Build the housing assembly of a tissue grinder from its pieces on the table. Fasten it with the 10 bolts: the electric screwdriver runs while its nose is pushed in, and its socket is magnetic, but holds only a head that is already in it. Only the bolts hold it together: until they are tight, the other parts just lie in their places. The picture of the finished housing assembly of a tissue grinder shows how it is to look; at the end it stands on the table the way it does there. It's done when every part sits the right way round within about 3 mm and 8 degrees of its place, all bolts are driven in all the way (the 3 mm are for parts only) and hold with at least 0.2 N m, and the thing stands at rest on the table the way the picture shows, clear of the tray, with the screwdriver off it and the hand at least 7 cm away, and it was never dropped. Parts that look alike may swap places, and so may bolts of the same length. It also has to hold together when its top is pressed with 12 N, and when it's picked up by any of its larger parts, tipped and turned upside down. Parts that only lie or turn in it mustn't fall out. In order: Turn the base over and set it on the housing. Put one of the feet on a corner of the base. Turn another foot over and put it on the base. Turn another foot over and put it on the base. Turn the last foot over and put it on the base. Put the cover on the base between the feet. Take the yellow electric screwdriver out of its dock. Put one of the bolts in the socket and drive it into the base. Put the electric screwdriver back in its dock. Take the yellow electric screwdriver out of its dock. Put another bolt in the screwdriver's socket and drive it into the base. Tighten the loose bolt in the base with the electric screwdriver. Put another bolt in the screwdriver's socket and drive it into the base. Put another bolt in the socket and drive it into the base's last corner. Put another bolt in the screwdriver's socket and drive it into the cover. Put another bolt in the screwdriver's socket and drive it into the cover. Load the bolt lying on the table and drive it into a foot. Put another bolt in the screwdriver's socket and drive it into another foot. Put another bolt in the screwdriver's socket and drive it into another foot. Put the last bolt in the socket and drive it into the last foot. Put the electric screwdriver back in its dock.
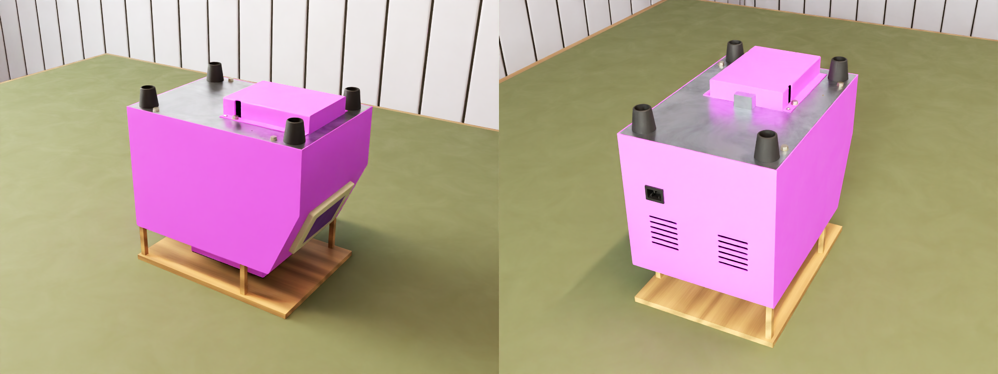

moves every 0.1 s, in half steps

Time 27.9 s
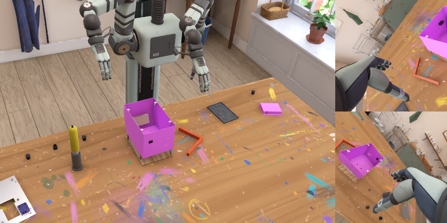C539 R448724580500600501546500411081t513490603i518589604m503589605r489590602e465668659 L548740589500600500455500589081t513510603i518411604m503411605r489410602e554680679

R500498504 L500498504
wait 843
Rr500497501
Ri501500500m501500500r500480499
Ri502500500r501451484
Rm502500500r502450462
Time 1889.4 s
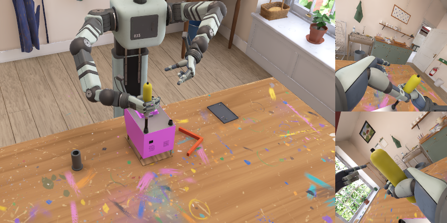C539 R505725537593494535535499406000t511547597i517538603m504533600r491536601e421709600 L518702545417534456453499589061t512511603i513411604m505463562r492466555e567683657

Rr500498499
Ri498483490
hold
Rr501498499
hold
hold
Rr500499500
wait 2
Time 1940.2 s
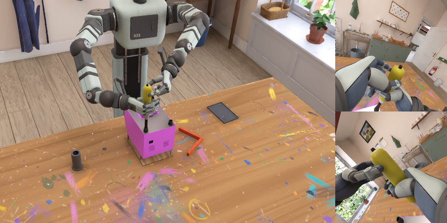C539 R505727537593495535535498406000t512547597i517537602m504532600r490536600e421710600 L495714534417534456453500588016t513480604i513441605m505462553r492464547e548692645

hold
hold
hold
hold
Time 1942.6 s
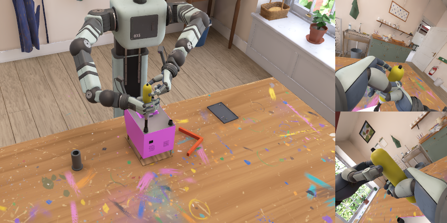C539 R505727537593495535535499406000t512547597i517537602m504533600r490536601e421710600 L495713534417534456453499589019t512482604i513438605m505462553r492464547e548691645

L505496506t500504500i500497500
L513492511t500508500i500493500m500501504r500501503
Rr500499499 L526488517t500510500i500488500m500502506r500501504
L543482526t500508500i500492500m500501506r500501504
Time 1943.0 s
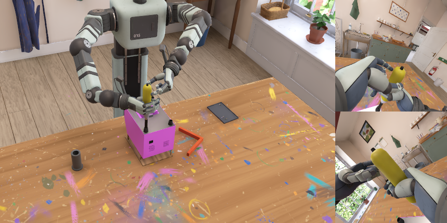C539 R505727537593495535535499406000t511547597i517537602m504533600r490536601e421710600 L498712536417534456454499589029t513489604i513430605m505464556r492465550e551690646

L558478532i500497500m500500505r500501505
L566472537i500501500m500499504r500501504
L564474535
Rt505516490 L551478529i500501500
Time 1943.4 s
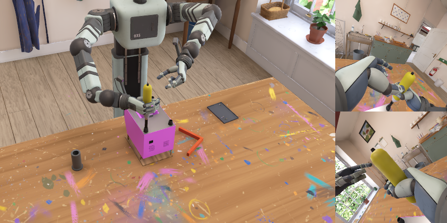C539 R505727537593495535535499406000t511547597i517537602m504533600r490536600e421710600 L511706542417533456453500588035t513493604i513428605m505463562r492466554e562685653

L534486520r500500501
R498500504 L517492510
hold
Rr500500501
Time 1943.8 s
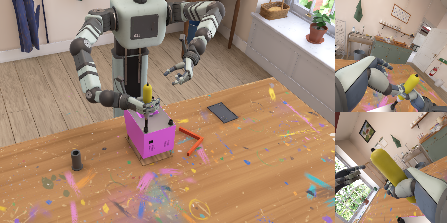C539 R505727537593495535535499406000t512547597i517537602m504533600r490536600e420710600 L515705545417534456453499589035t513494604i513428605m505463562r492466555e566683656

hold
Rr500499499 L500500504
Rt505516491r501497498
hold
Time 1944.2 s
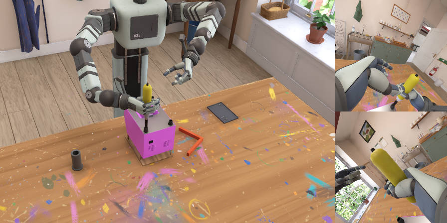C539 R505727537593495535535499406000t512547597i517537602m504532600r490537600e420710600 L515705545417534456454499589035t513494604i513428605m505463562r492466555e566683656

Rr500499500
hold
hold
hold
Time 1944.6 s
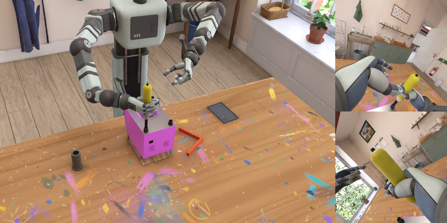C539 R505727537593495535535499406000t511547597i517537602m504532600r490537601e420710600 L515705545417534456453499589035t513494604i513428605m505463562r492466555e566683656

hold
hold
hold
hold
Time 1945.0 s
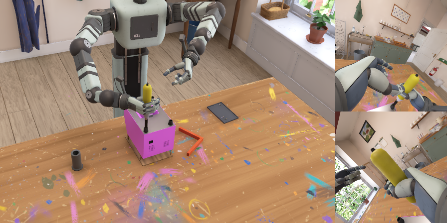C539 R505727537593495535535499406000t511547597i517537602m504533600r490537601e420710600 L515705545417534456453499589035t513494604i513428605m505463562r492466555e566683656

hold
hold
hold
hold
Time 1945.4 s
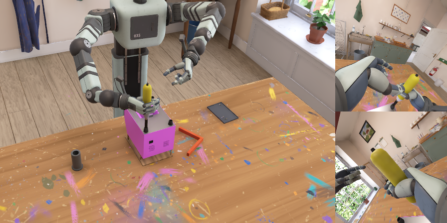C539 R505727537593495535535499406000t511547597i517537602m504533600r490537601e420710600 L515705545417534456453499589035t513494604i513428605m505463562r492466555e566683656

hold
hold
hold
hold
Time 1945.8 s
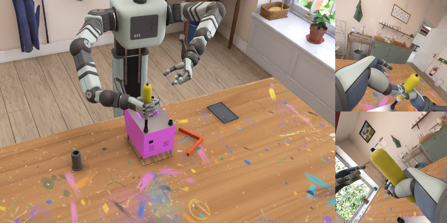C539 R505727537593495535535499406000t511547597i517537602m504533600r490537601e420710600 L515705545417534456453499589035t513494604i513428605m505463562r492466555e566683656

hold
hold
hold
hold
